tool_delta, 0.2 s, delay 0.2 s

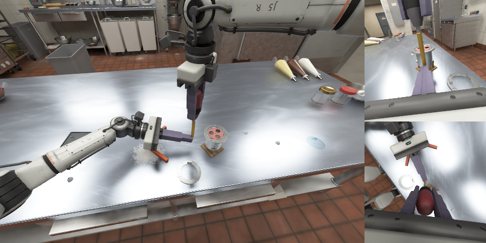R 40 294 338, 0 100 0, 50 0 87, 36. L 28 432 337, 97 26 0, 0 -1 -100, 0. Base. Head 0 45. Camera 497, 0 71 71, 100 0 0

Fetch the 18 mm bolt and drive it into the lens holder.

R501500483500500498490 L500500500500500500501 E500500
